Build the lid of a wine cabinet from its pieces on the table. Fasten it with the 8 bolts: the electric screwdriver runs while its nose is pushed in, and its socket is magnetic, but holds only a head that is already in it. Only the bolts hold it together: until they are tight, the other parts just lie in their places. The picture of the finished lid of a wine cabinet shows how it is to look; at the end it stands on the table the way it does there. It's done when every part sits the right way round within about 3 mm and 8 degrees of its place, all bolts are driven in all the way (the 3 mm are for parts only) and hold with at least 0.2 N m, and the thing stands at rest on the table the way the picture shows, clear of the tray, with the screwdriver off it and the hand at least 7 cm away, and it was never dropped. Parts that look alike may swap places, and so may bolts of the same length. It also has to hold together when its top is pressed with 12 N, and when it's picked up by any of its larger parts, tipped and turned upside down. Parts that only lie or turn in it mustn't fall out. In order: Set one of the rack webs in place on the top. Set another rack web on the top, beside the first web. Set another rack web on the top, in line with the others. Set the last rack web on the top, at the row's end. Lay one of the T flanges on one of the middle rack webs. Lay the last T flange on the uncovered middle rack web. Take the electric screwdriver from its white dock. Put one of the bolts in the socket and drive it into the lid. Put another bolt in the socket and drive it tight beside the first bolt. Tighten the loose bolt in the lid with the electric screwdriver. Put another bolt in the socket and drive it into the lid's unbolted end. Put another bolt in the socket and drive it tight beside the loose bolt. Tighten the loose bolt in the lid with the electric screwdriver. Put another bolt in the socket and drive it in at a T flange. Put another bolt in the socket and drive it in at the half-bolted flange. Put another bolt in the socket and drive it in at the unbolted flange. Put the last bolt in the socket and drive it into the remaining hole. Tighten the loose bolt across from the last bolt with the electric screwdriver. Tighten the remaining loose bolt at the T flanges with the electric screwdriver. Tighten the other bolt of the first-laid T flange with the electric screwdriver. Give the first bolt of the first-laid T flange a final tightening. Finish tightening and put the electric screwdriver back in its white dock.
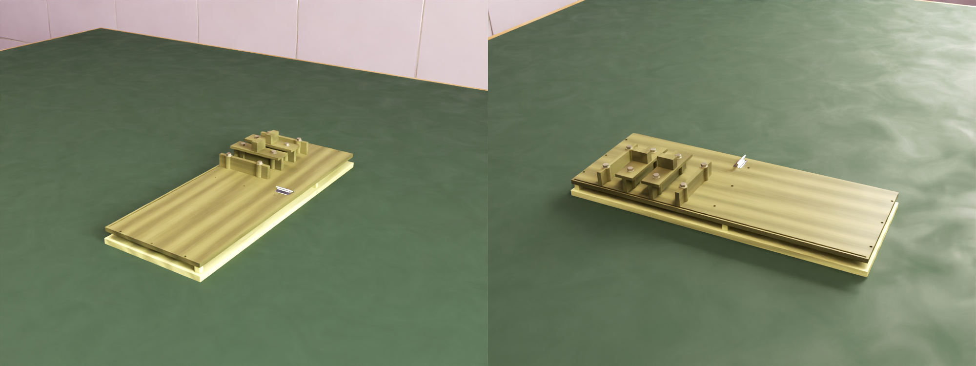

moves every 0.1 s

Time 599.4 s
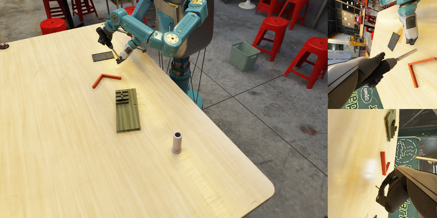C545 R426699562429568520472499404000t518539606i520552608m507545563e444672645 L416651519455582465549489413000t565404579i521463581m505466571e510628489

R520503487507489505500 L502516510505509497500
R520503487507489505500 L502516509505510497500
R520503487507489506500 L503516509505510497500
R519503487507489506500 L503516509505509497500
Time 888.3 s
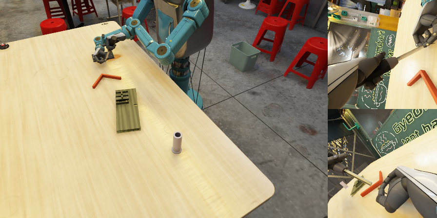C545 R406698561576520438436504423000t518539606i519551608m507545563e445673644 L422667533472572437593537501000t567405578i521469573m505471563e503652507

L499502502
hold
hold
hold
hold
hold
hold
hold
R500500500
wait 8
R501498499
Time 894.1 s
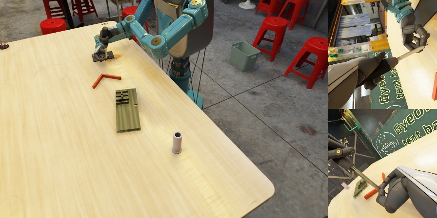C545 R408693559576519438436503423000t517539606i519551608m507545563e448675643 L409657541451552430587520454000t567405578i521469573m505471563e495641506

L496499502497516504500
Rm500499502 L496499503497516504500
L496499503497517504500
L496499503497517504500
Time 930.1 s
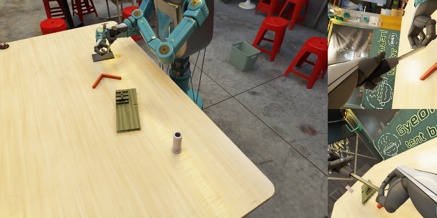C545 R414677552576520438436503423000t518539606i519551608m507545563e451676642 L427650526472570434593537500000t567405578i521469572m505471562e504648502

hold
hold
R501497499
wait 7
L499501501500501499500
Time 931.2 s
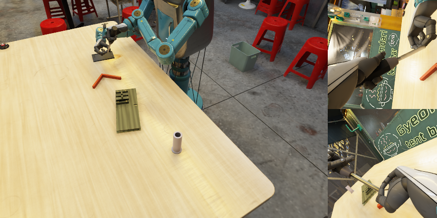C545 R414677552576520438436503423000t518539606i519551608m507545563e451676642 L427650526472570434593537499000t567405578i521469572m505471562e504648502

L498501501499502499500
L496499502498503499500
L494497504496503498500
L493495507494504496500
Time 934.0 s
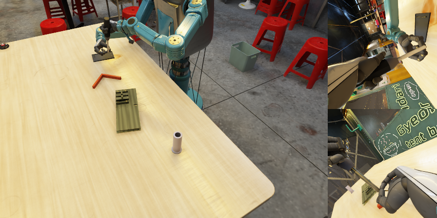C545 R415677551576520438436503423000t516538606i520551608m507545563e451676642 L410639540411534470538519410000t568405578i521469572m505471562e515630486

hold
hold
Rt504505498
R501497499
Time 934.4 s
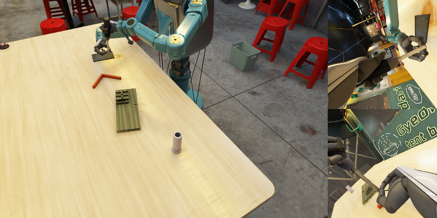C545 R415677551576520438436503423000t516539606i519551608m507545563e451676642 L409639541410533472536519409000t568405578i521469572m505471562e516629486

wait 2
R500498499
hold
L500499500
L500498500
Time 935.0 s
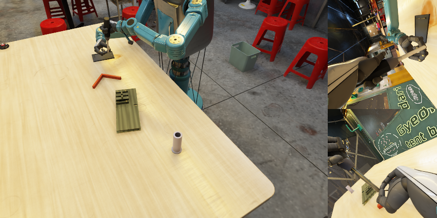C545 R415677551576520438436503423000t516539606i519551608m507545563e451676642 L410639541410533472536519409000t568405578i521469572m505471562e516629486

L501496500
L501495500
L500495500
L500496500
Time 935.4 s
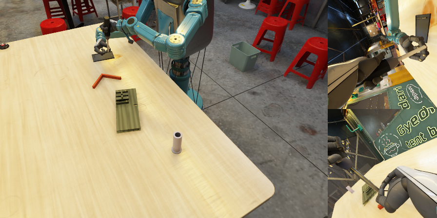C545 R415676551576519438436503423000t518539606i519551608m507545563e451676642 L410638540410533472536519409000t568405578i521469572m505471562e516628485

L500497500
hold
hold
hold
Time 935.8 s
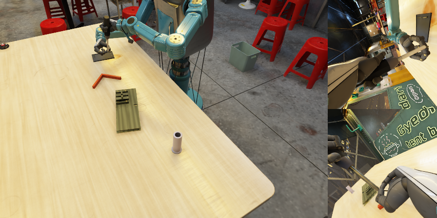C545 R415676551576519438436503423000t519539606i519551608m507545563e451676642 L410637540410533471536519409000t568405578i521469572m505471562e516628485

hold
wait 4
L501499499
Rt500504498 L504496497502500502500
L507494494504500504500
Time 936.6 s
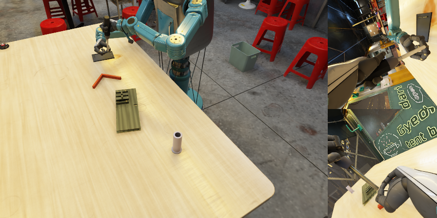C545 R415676551576519438436503423000t519539606i519551608m507545563e451676642 L410637540410532472536521409000t568405578i521469572m505471562e517629485

L511495490506500507500
L513499488507499508500
L514503487508499509500
Ri501496497 L513504487509499510500
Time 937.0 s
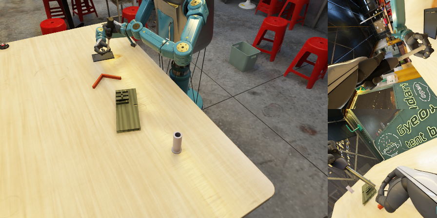C545 R415676551576519438436503423000t519539606i519551608m507545563e451676642 L415636535407524474534533412000t568405578i521469572m505471562e526639485

L512503489508500509500
L510502491506500507500
L506501494
L502501498
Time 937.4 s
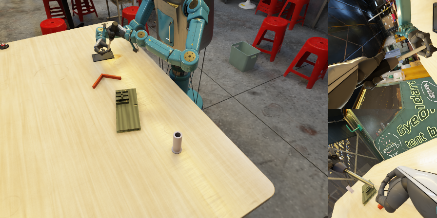C545 R415676551576520438436503423000t519539606i520551608m507545563e451676642 L419637532405517476529544415000t568405578i521469572m505471562e534649488

L500500500500499500500
hold
hold
L500499500
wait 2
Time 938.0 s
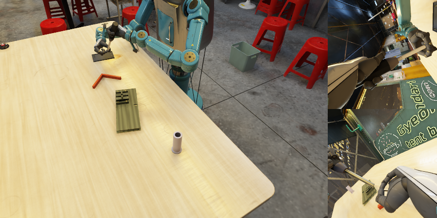C545 R415676551576519438436503423000t519539606i520551608m507545563e451676642 L419637532405516475530544415000t568405578i521469572m505471562e534650489

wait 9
R502496499
R505492498
R505492498
R503494498
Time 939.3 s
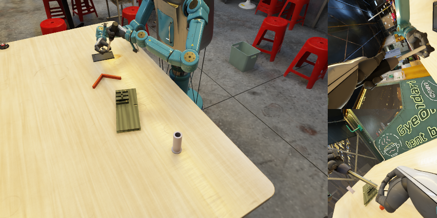C545 R416674551576519438436503423000t519539606i520551608m507545563e452677642 L419637532405516475530544415000t568405578i521469572m505471562e534650489

R501495499
R501495499
R501496499
R501496499
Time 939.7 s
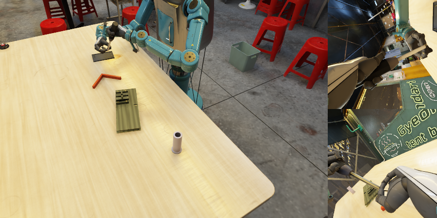C545 R416672550576520438436503423000t519539606i520551608m507545563e452676642 L419637532405516475530544415000t568405578i521469572m505471562e534650488

R501496499
hold
R501497499i500496498
hold
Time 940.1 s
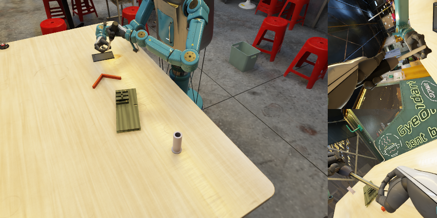C545 R416672550576520437436503423000t518539606i520551608m507545563e452676642 L419636532405517475530544415000t568405578i521469572m505471562e534649488

R501497499
hold
hold
hold
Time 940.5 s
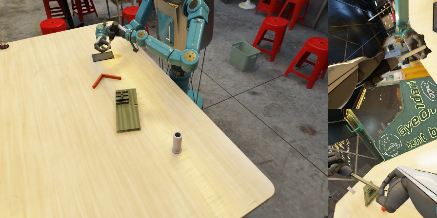C545 R416671550576520438436503423000t518539606i519551608m507545563e451676642 L419636531405517475530544415000t568405578i521469572m505471562e534649488

hold
hold
Re496499505
hold
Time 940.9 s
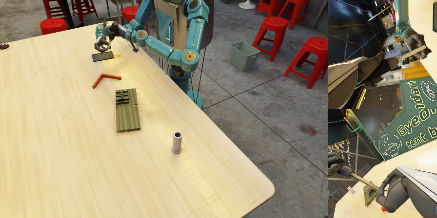C545 R416671550576520438436503423000t518539606i519551608m507545563e451676643 L419636531405517475530544415000t568405578i521469572m505471562e534649488

L499501501500499500500
L500501501501497500500
L499500502500496499500
R501499499 L496499503499497497500
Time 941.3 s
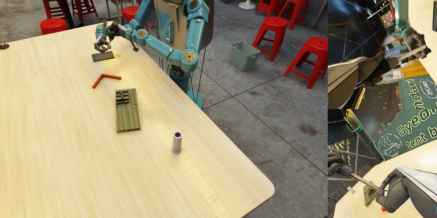C545 R416671550576520438436503423000t518539606i519551608m507545563e450676643 L419636532406518472533543416000t568405578i521469572m505471562e534650488

L493498505498497495500
L492498506497497493500
L491497506497497492500e480477494
Rt501505497 L490497506497497491500
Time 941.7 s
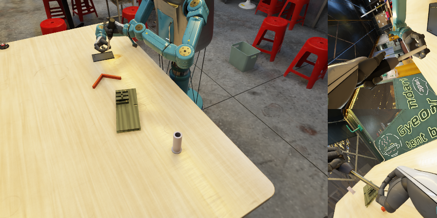C545 R416672550576520437436503423000t518539606i519551608m507545563e450676643 L416635533409527468540536416000t568405578i521469572m505471562e528642486

R501499500 L490499505497497491500
L490499505497497491500
L490500505497497492500
L489499505497497492500
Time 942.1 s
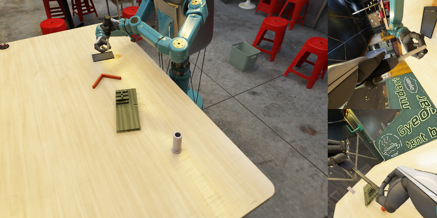C545 R416672550576520438436503423000t518539606i519551608m507545563e450676643 L412635535414536463547526416000t568405578i521469572m505471562e520633485

L493500502498495493500
L498500500500491495500
R502499499 L502502497502486496500
L503502497502484497500
